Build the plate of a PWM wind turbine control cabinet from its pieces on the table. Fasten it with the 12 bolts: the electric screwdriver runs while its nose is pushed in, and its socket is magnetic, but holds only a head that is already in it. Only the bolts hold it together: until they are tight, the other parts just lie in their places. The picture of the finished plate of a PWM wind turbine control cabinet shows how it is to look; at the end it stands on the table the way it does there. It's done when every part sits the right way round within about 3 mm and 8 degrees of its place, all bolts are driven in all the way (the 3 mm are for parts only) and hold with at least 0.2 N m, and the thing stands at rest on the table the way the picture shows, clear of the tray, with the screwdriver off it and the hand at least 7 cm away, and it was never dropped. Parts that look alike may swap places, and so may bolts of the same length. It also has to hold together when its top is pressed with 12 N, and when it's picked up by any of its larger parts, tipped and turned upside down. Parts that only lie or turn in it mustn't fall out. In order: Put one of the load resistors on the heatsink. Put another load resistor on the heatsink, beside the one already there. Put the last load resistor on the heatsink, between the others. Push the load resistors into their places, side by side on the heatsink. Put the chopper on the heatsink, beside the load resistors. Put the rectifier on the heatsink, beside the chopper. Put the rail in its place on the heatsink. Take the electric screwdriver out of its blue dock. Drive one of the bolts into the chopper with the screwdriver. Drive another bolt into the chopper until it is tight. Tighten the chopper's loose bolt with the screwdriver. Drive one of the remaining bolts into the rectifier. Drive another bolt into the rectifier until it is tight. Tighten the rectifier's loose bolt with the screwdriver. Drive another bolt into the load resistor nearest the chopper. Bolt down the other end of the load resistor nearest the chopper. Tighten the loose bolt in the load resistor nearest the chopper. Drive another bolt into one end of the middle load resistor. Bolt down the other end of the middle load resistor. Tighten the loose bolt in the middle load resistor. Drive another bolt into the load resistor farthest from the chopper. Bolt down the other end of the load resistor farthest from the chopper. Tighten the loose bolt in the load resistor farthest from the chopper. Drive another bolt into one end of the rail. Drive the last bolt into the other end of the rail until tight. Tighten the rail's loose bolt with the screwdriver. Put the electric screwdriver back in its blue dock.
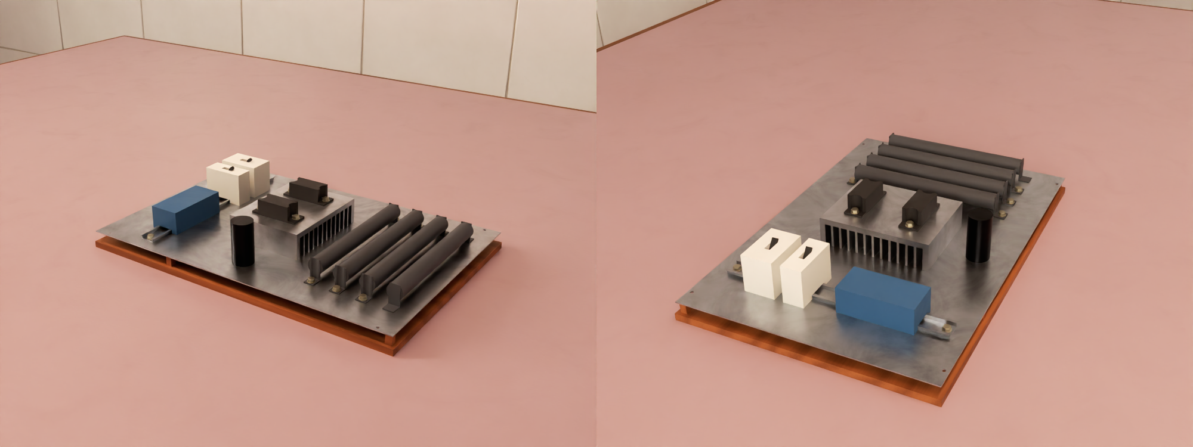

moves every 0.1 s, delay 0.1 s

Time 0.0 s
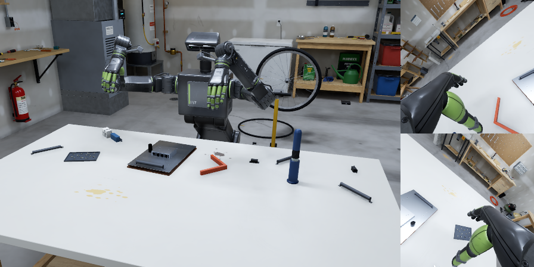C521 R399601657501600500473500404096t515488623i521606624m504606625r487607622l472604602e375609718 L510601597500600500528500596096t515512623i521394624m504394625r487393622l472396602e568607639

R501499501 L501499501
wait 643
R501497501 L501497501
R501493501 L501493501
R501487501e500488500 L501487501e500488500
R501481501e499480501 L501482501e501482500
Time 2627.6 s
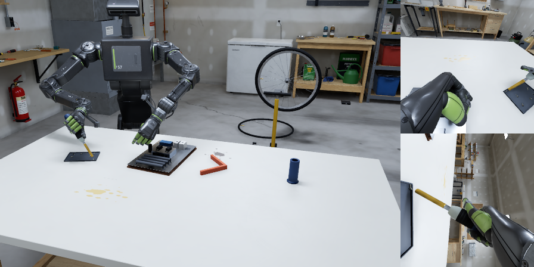C521 R344648619449551431561466429000t565597578i521530573m505529562r489528558l473537570e294615713 L421656622438577514510490599000t521456580i517453624m506456574r490460566l478462560e483594707

R484515507497504483500
R485516508497504483500
R486516508497504484500
R487518508498504484500
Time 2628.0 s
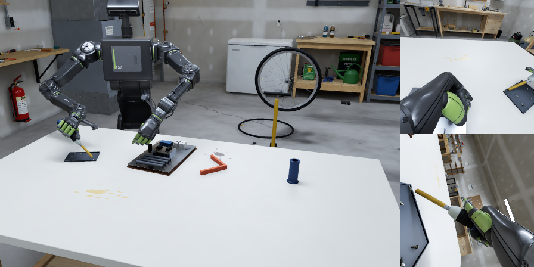C521 R337656621459560432546449427000t565597578i521530573m505529562r489528557l473537570e290619720 L421656622438577514510490599000t521456580i517453624m506456574r490460566l478462560e483594707

R489518507498503484500e498509511
R491517506498503485500
R494516506498503487500
R495513506498503489500
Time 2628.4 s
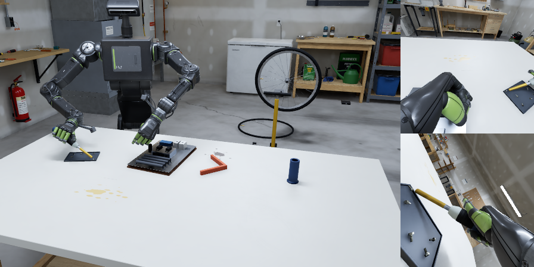C521 R333665624470566431529438427000t565597578i521530573m505529562r489528557l473537570e289623726 L421656622438577514510490599000t521456580i517453624m506456574r490460566l478462560e483594706

R497509505498502492500
R498503503499501496500
hold
hold
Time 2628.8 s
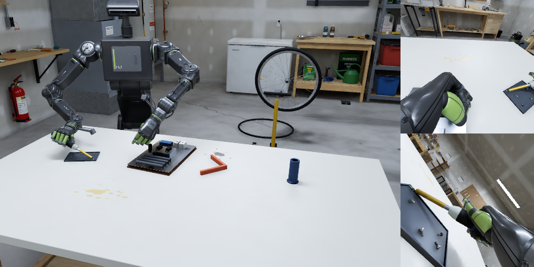C521 R332669625475567431521434428000t565597578i521530573m505529562r489528557l473537570e289626729 L421656622438577514510490599000t521456580i517453624m506456574r490460566l478462560e483594706

hold
hold
hold
hold
hold
R500498501500500499500
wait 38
R502498502
R503500502500501500500
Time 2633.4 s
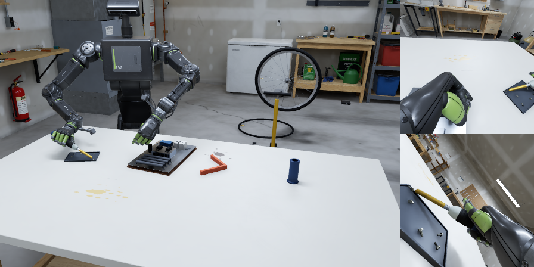C521 R332669625475567431521434428000t565597578i521530573m505529562r489528557l473537570e289626729 L421656622438577514510490599000t521456580i517453624m506456574r490460566l478462560e483594706

R504501502500502500500
R505501501
R504501501
R501502500
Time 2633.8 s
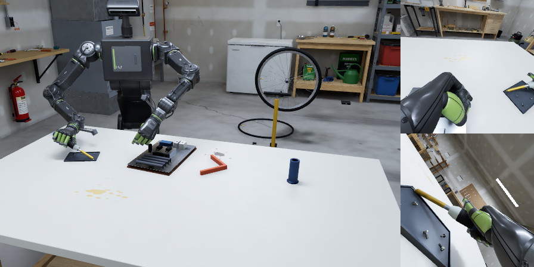C521 R334670625473567431520434428000t565597578i521530573m505529562r489528557l473537570e291628729 L421656622438577514510490599000t521456580i517453624m506456574r490460566l478462560e483594706

R500502500
R500500499
hold
hold
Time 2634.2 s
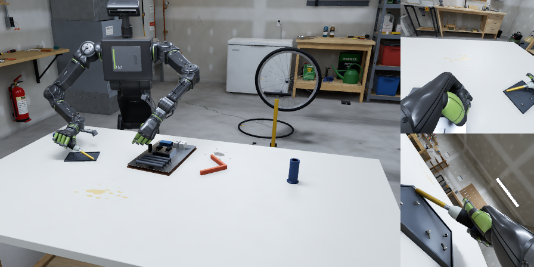C521 R334671625474568431520434428000t565597578i521530572m505528562r489528557l473537570e292628729 L421656622438577514510490599000t521456580i517453624m506456574r490460566l478462560e483594706

hold
R500499500
hold
hold
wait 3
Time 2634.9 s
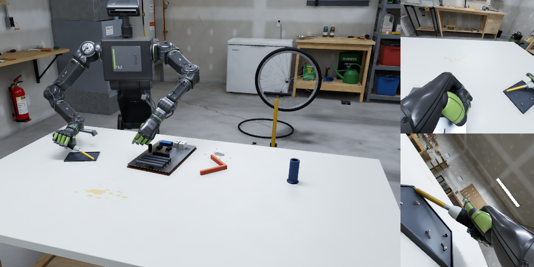C521 R334671625475568431520434428000t565597578i521530572m505528562r489528557l473537570e292628728 L421656622438577514510490599000t521456580i517453624m506456574r490460566l478462560e483594706

hold
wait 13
R501499501501502501500
R501500502504503500500
R501500502507504499500
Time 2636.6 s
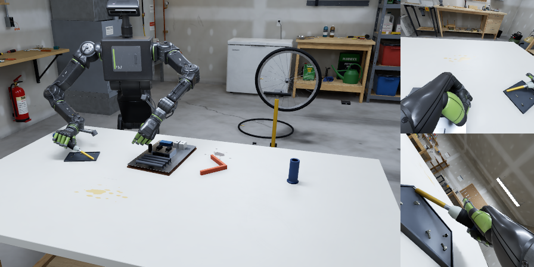C521 R334671625474568431519434427000t565597578i521530572m505528562r489528557l473537570e292628728 L421656622438577514510490599000t521456580i517453624m506456574r490460566l478462560e483594706

R500500502508505499500
R500500502507505499500e503496493
R500500502507505499500
R500500503506504499500
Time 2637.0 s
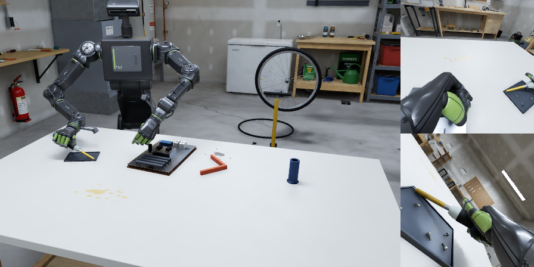C521 R334672626473575440514441420000t565597578i521530572m505528562r489528557l473537570e292627727 L421656622438577514510490599000t521456580i517453624m506456574r490460566l478462560e483594706

R500499503504503500500
R499499503504503500500
R500499503504503500500
R500499502503502500500
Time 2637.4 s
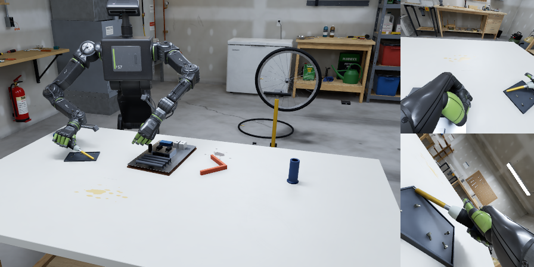C521 R334672627472580447509447416000t565597578i521530572m505528562r489528557l473537570e292626726 L421656622438577514510489599000t521456580i517453624m506456574r490460566l478462560e483594706

R500500500502502500500
R500500499502502500500
R500500501504503499500
R500500502506504499500
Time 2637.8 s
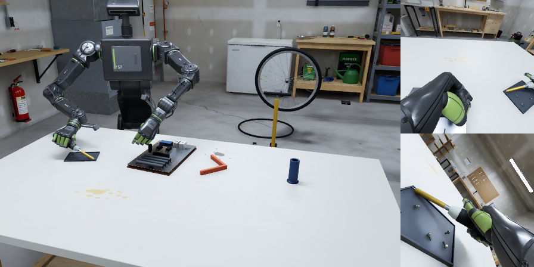C521 R334672628472582451507450413000t565597578i521530572m505528562r489528557l473537570e292626725 L421656622438577514510490599000t521456580i517453624m506456574r490460566l478462560e483594706

R500500502507504499500
R501500502507505499500
R501499503508505499500
R500499503507504499500
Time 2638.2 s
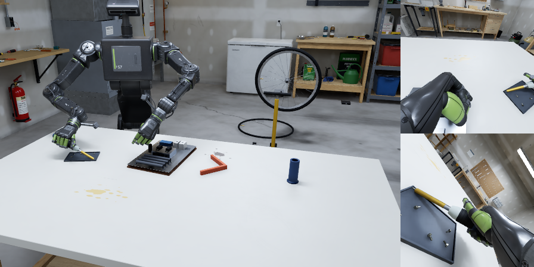C521 R334673629473588460501459409000t565597578i521530572m505528562r489528557l473537570e293625724 L421656622438577514510490599000t521456580i517453624m506456574r490460566l478462560e483594706

hold
R500499501501502501500
hold
hold
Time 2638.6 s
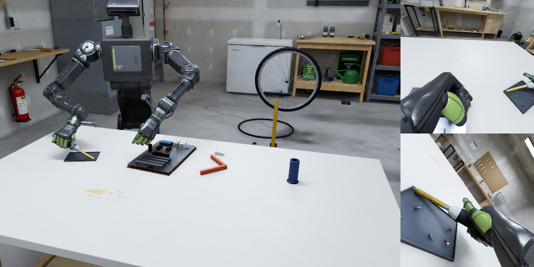C521 R334673630473590466498464407000t565597578i521530572m505528562r489528557l473537570e294625722 L421656622438577514510490599000t521456580i517453624m506456574r490460566l478462560e483594706

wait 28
R500498501
R500496502
R499495503
R498494504
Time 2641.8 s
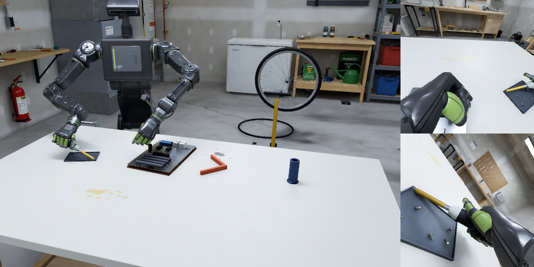C521 R334673630473590467497465407000t565597578i521530572m505528562r489528557l473537570e294625722 L421656622438577514510489599000t521456580i517453624m506456574r490460566l478462560e483594706

R496493504
R494491503
R494490503
hold
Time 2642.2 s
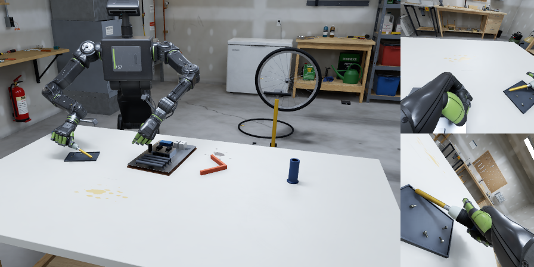C521 R332671631472590467497465407000t565597578i521530572m505528562r489528557l473537570e292624723 L421656622438577514510490599000t521456580i517453624m506456574r490460566l478462560e483594706

hold
hold
hold
hold
hold
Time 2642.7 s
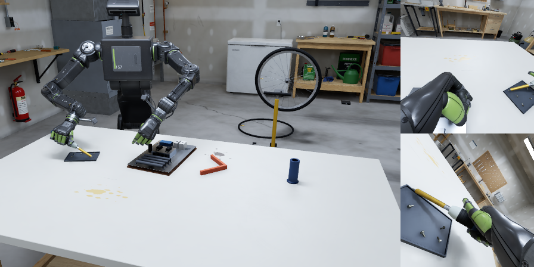C521 R332670631472590467497465407000t565597578i521530572m505528562r489528557l473537570e291623724 L421656622438577514510490599000t521456580i517453624m506456574r490460566l478462560e483594706

hold
hold
hold
hold
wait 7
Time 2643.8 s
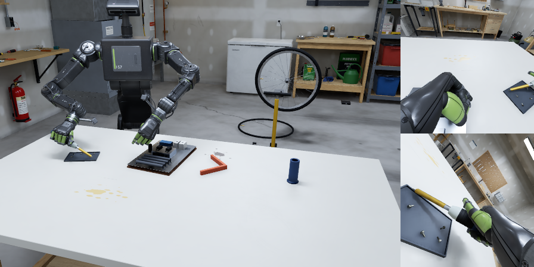C521 R332670631472590467497465407000t565597578i521530572m505528562r489528557l473537570e291623724 L421656622438577514510490599000t521456580i517453624m506456574r490460566l478462560e483594706

hold
hold
hold
hold
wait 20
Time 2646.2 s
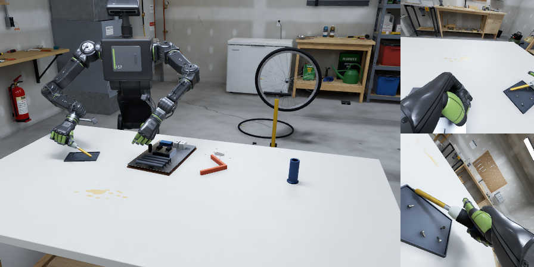C521 R332670631472590467497465407000t565597578i521530572m505528562r489528557l473537570e291623724 L421656622438577514510490599000t521456580i517453624m506456574r490460566l478462560e483594706

hold
hold
hold
hold
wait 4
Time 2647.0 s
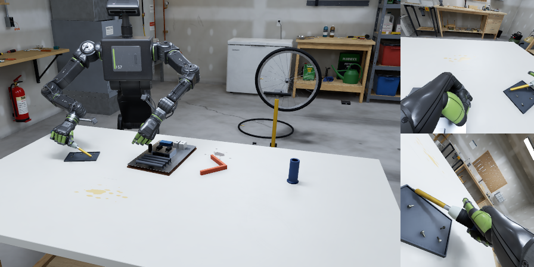C521 R332670631472590467497465407000t565597578i521530572m505528562r489528557l473537570e291623724 L421656622438577514510490599000t521456580i517453624m506456574r490460566l478462560e483594706

hold
hold
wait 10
R499495501500499501500
R497486500500498503500
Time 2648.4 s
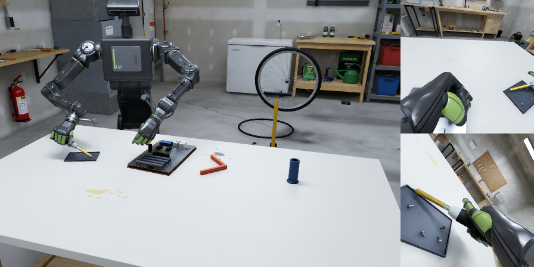C521 R332670631472590467497465407000t565597578i521530572m505528562r489528557l473537570e291623724 L421656622438577514510490599000t521456580i517453624m506456574r490460566l478462560e483594706

R494478499500497505500e493488494
R491473498500496509500
R488472498500494512500
R488471498500493514500
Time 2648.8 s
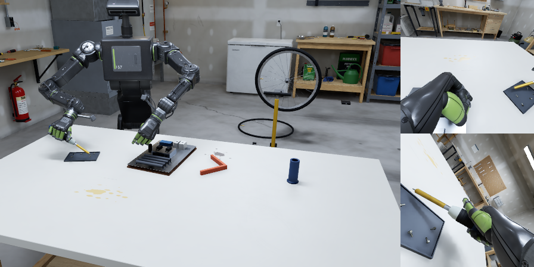C521 R329662630465587465504464407000t565597578i521530572m505528562r489528557l473537570e288619722 L421656622438577514510490599000t521456580i517453624m506456574r490460566l478462560e483594706

R489472498500493515500
R491473497500493515500
R492474497500493515500
R493475498500492515500
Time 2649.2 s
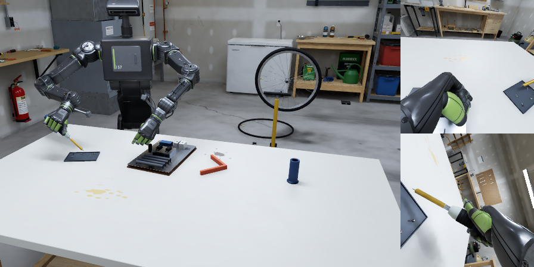C521 R323651629451578460522467408000t565597578i521530572m505528562r489528557l473537570e284613721 L421656622438577514510490599000t521456580i517453624m506456574r490460566l478462560e483594706

R494477499500492515500e493484496
R495478498501493515500
R495479498501493515500
R497480499500492514500
